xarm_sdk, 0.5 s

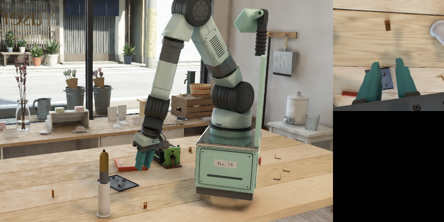R 272 170 151, 24 -16 -96, 51 86 -1, 26. Camera -153 1513 623, 25 -95 -20, -97 -26 3
arm.set_servo_cartesian([271.9, 170.4, 150.6, -179.5, 16.9, 149.2])
arm.set_gripper_position(236)

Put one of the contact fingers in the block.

arm.set_servo_cartesian([246.2, 195.0, 66.8, -180.0, 20.0, 146.6])
